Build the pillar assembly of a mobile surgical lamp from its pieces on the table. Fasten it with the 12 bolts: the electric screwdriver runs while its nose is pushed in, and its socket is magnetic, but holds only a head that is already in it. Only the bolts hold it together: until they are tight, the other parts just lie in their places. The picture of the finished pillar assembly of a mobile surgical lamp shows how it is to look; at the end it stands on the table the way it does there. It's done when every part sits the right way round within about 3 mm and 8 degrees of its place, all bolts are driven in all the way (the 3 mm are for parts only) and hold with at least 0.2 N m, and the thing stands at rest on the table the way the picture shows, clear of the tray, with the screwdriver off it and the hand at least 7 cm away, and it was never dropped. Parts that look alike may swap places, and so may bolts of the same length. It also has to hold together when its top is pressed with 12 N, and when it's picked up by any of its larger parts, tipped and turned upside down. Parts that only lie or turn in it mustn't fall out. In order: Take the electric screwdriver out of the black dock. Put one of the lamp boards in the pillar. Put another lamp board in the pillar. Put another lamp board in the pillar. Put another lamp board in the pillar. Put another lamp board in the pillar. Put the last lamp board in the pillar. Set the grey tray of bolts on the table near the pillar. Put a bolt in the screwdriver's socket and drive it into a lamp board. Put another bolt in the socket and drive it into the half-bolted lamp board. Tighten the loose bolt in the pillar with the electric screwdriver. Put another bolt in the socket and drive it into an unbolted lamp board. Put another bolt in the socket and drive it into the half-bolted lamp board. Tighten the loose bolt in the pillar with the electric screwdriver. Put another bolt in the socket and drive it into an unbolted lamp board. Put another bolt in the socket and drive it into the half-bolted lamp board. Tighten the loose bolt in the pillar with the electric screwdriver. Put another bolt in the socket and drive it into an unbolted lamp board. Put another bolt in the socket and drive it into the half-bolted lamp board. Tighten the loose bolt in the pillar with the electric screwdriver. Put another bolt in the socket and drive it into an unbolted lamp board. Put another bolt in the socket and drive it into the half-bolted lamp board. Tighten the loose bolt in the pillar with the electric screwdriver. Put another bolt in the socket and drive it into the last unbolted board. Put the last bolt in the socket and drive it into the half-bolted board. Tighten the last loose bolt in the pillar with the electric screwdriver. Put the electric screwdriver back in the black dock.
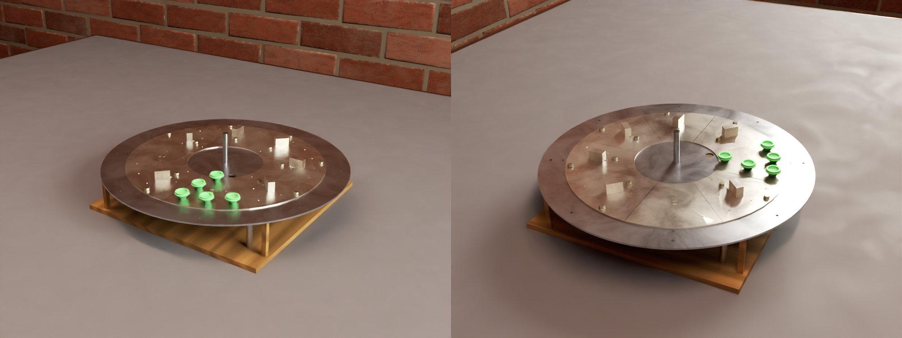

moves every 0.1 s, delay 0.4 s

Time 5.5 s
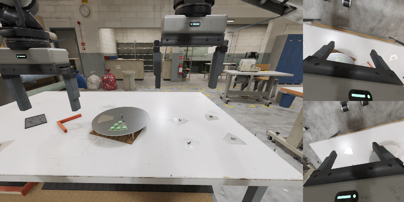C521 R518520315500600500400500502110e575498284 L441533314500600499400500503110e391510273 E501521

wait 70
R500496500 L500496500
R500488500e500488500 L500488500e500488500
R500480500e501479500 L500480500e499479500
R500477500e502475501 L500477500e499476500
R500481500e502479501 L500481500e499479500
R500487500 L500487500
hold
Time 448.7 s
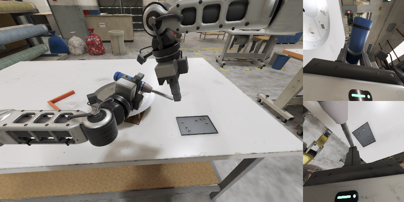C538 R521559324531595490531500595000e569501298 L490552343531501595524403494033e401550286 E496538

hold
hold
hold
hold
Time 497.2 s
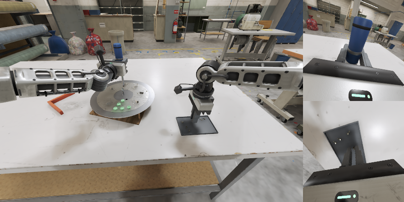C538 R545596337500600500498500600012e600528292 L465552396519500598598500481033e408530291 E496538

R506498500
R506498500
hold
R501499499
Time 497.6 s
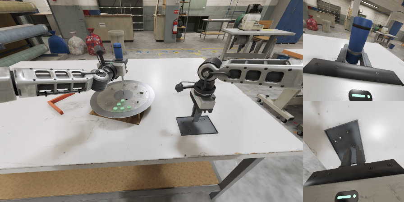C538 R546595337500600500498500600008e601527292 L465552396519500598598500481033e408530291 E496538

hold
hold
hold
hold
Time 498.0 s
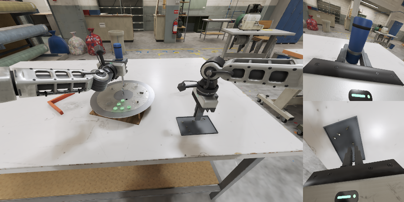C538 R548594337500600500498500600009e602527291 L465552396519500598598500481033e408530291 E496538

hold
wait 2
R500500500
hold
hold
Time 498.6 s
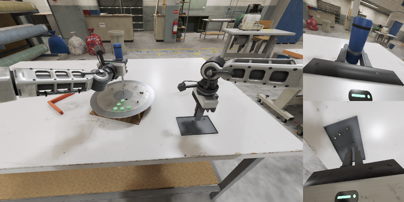C538 R548594337500600500498500600009e602527291 L465552396519500598598500481033e408530291 E496538

hold
hold
hold
hold
R500500500
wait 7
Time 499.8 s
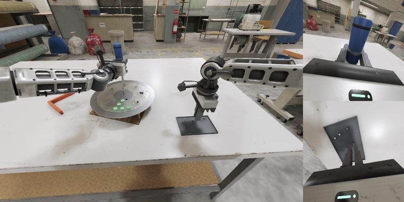C538 R548594337500600500498500600009e602527291 L465552396519500598598500481033e408530291 E496538

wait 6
R500501500 L500500500
R500504500500501500500 L500501501
R501507500 L500501501
R501509500e499500501 L499502502
R501509501 L499502501
R500508501 L499502501
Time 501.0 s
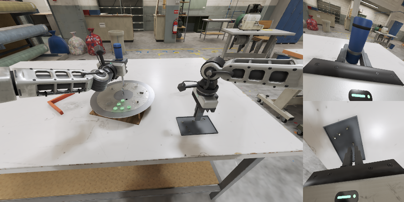C538 R548595337500600500498500600009e602528291 L465553396519500598598500481033e408530292 E496538

R500507500 L499501500
R500505500 L499500499
hold
L501500498
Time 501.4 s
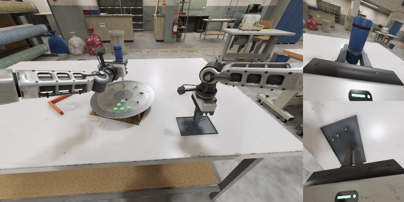C538 R548599337500600500499500600009e601529291 L464554397519500598598500481033e408531292 E496538

hold
L501500500
L501501501
L501501502
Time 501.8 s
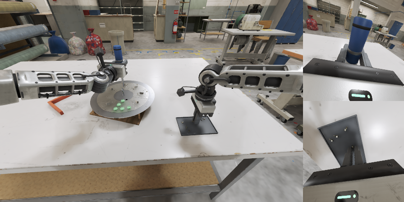C538 R548600338500600500499500600009e601529292 L464555397519500598598500481033e408532292 E496538

hold
hold
L500500500
hold
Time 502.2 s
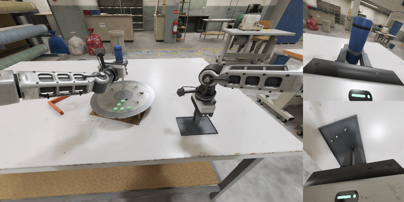C538 R548600338500600500499500600009e601529292 L465555397519500598598500481033e408532292 E496538

hold
L499500500
L499501499
hold
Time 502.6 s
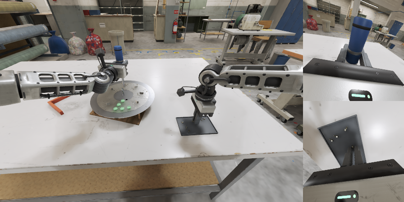C538 R548600338500600500499500600009e601529292 L465555397519501598598500481033e409532292 E496538

L501501499
hold
L502501500
L501501502
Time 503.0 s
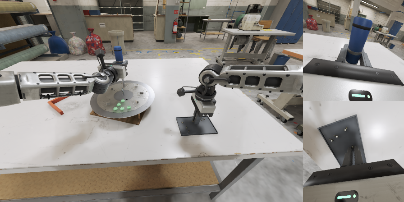C538 R548600338500600500499500600009e601529292 L464556397519500598598500481033e408532292 E496538

hold
hold
hold
L500501500
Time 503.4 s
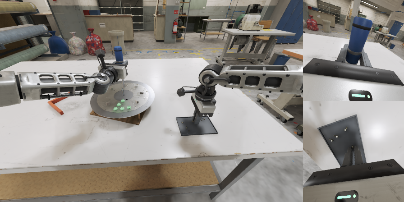C538 R548600338500600500499500600008e601529292 L465556397519501598598500481033e409532292 E496538

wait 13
R500501500500500500492
L500501500
L500503500
L500505500
L500506500
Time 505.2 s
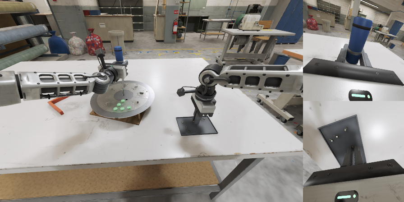C538 R548600338500600500499500600002e601529292 L465556397519501598598500481033e409532292 E496538

L500506500
L500506500
R501500500
R501497500500501500500
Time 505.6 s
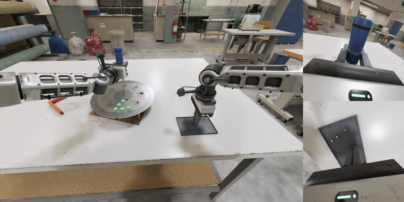C538 R548600338500600500499500600002e601529292 L464556397519500598598500481033e408533292 E496538

R500490501500502500500
R498483500500503500500 L500505500
R496476498500504500500
R492470496500506500500
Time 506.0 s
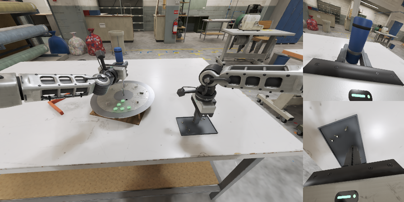C538 R548600337500600500499500600002e601529291 L464557397519500598598500481033e408533292 E496538

R486467492500507500500
R480467489499508500500
R476468487499508500500 L500505500
R472469485500509500500e487481504
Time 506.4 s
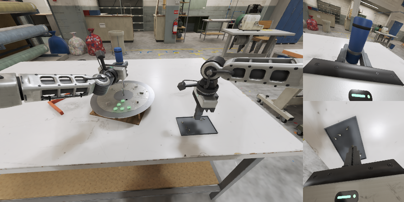C538 R546590337500600500505500600002e601525291 L464557397519500598598500481033e408533292 E496538

R471470484500509500500 L500504500
R472471484500508501500 L500502500
R475474485499507501500 L500500500
R480477487499506500500 L500499500
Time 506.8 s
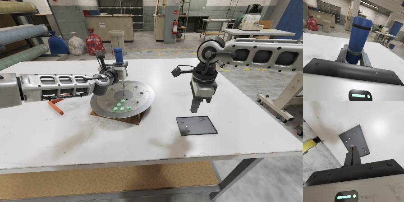C538 R537576331500600500518500598002e597518292 L464556397519500598598500481033e408533292 E496538

R485483492500505500500 L500499500
R490489495500503500500
hold
hold
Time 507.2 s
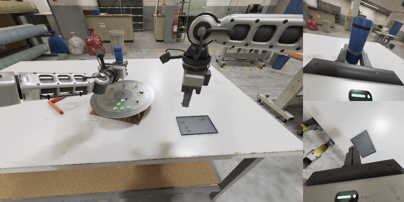C538 R526564324500600500528500596002e592511294 L464555397519500598598500481033e408533292 E496538

R500500500
hold
R500500500
hold
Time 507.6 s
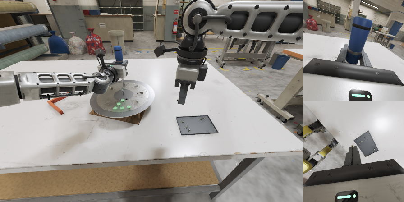C538 R523561323500600500531500595002e590509294 L464555397519500598598500481033e408532292 E496538

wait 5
L500501500
L500502500
L500505500
L500507499
hold
L500506500
hold
L500506500
L500506500e502499501
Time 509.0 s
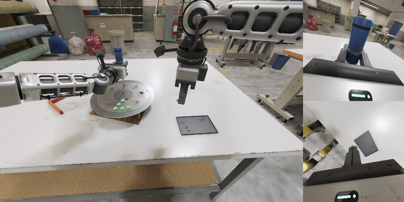C538 R524561323500600500531500595002e590510294 L464556397519500598598500481033e408533292 E496538

Re501498499
L500506500
hold
hold
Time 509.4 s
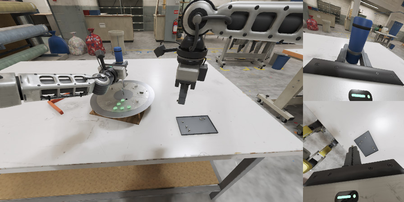C538 R524561323500600500531500595002e590510294 L464556397519500598598500481033e408533292 E496538

L501506500
hold
hold
hold
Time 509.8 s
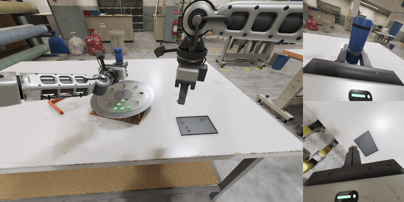C538 R523562323500600500531500595002e590509294 L464557397519500598598499481033e409532292 E496538

hold
hold
hold
hold
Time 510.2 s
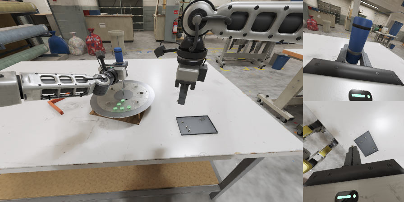C538 R523562323500600500531500595002e590509294 L464557397519500598598500481033e409532292 E496538

hold
L500505501
L500504501
L500501501
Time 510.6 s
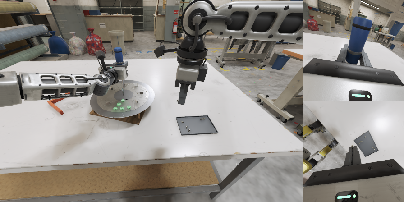C538 R524562323500600500531500595002e590509294 L464557397519500598598500481033e409532292 E496538

L500500501
L500500501
hold
L501501500
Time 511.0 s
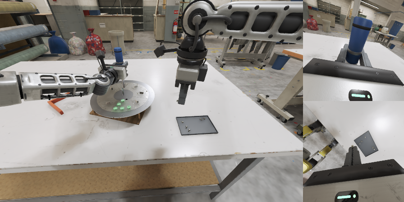C538 R523562323500600500531500595002e590509294 L464556397519500598598500481033e409532292 E496538

hold
hold
hold
hold
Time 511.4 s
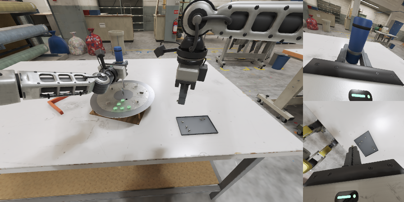C538 R524562323500600500531500595002e590509294 L464556397519501598598500481033e409531292 E496538

hold
hold
hold
hold
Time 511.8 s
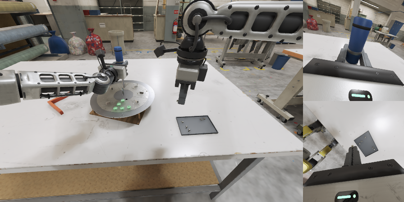C538 R524562323500600500531500595002e590509294 L464556397519500598598500481033e409531292 E496538

hold
hold
hold
hold
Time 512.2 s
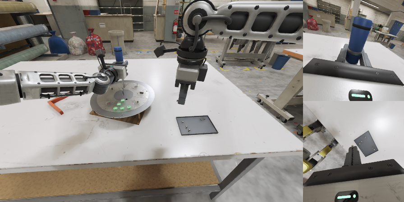C538 R524562323500600500531500595002e590509294 L464556397519500598598500481033e409531292 E496538

hold
L500501500
hold
L502501500500500501500
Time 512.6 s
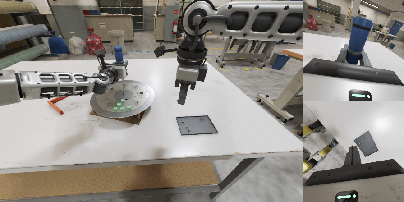C538 R524562323500600500531500595002e590509294 L464556397519500598598500481033e409531292 E496538

L504502499501500503500
L506502499501500505500
L508502499501500507500
L509502499501500508500
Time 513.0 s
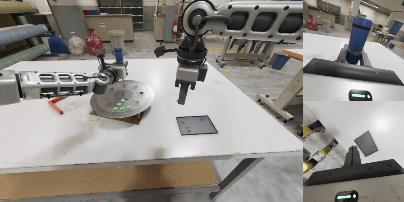C538 R524562323500600500531500595002e590509294 L464556397519500598598500481033e409531292 E496538

L509502498502501509500
L509502498502501509500
L509502498502500509500
L509503498502500509500
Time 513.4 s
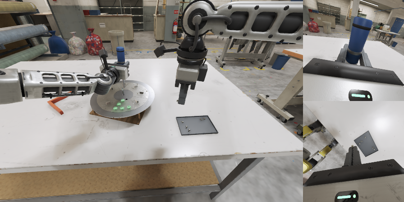C538 R524562323500600500531500595002e590509294 L467556396519501598598509481033e411530293 E496538

L509504499502500509500
L509504499501500509500
L509504499501500508500
L507504499502500507500
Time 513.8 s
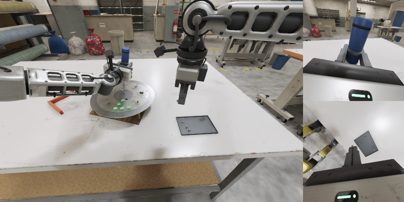C538 R523562323500600500531500595002e590509294 L471556396519500598596521481033e414529294 E496538

L504502499501500505500
L502500500
L500496500
L499491501
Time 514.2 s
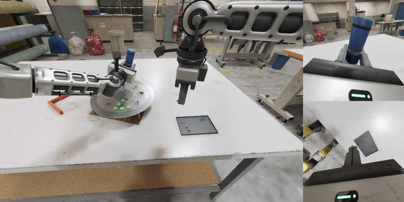C538 R523562323500600500531500595002e590509294 L475558395519500598592534482033e417527296 E496538

L497484502500500499500
L492478506500500496500
L487484510499500492500
L481489515498500488500
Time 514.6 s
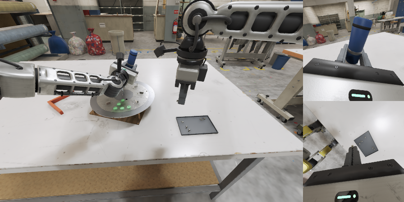C538 R524562323500600500531500595002e590509294 L476558395519501598591536482033e417527295 E496538

L478492517498500486500
L475494519497500485500
L476497518497500486500
L481500515498500488500
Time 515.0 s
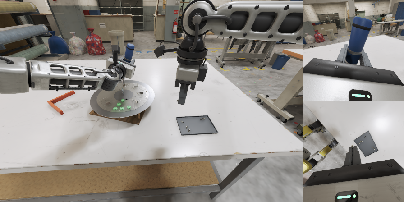C538 R524562323500600500531500595002e590509294 L472551398519500598594528481033e415526294 E496538

L487504510499500491500
L492507506499500495500
L496508502
L499505500500500499500
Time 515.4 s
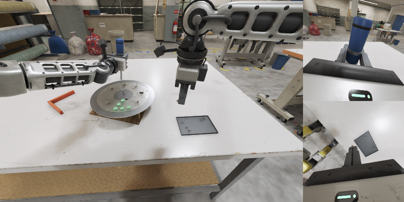C538 R524562323500600500531500595002e590509294 L462549406520500598598507480033e413531294 E496538

L500504499
L500501500
hold
hold
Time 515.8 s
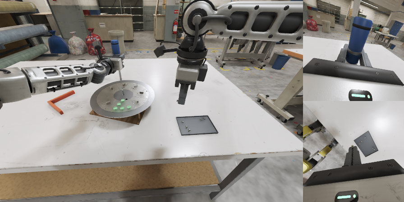C538 R524562323500600500531500595002e590509294 L459552408520500598598500480033e413535294 E496538

hold
hold
hold
hold
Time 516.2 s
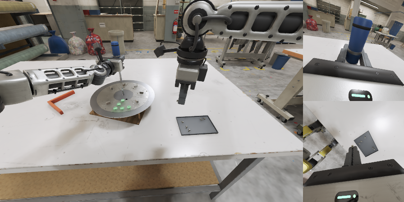C538 R524562323500600500531500595002e590509294 L459553408520500598598500480033e413535294 E496538

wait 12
L500500500
L500501500
L500502500
L500503499
L500503499
L499504500
L499503500
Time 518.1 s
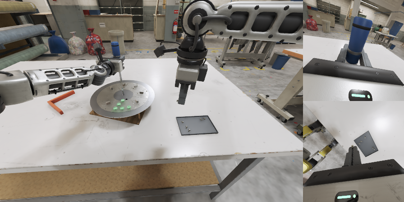C538 R524562323500600500531500595002e590509294 L459554408520500598598500480033e413535294 E496538

L500504499
L500505500
L500507500
L500507500
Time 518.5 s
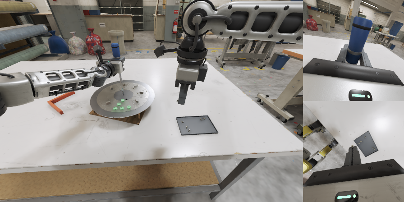C538 R524562323500600500531500595002e590509294 L459555408520500598598499480033e413537294 E496538

hold
L500506500
L500505500
hold
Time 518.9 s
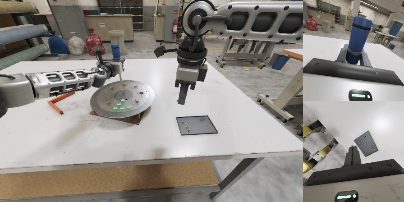C538 R523562323500600500531500595002e590509294 L459556408519500598598500481033e413537294 E496538

L500506500
hold
L500506500
hold
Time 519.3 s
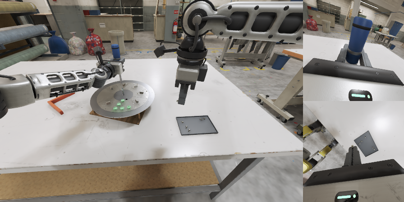C538 R523562323500600500531500595002e590509294 L459556408519500598598499481033e413538294 E496538

L500506500
hold
L500507500
hold
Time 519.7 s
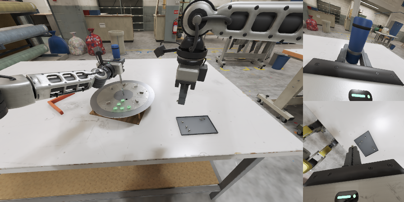C538 R523562323500600500531500595002e590509294 L459556408519500598598499481033e413538294 E496538

hold
hold
hold
hold
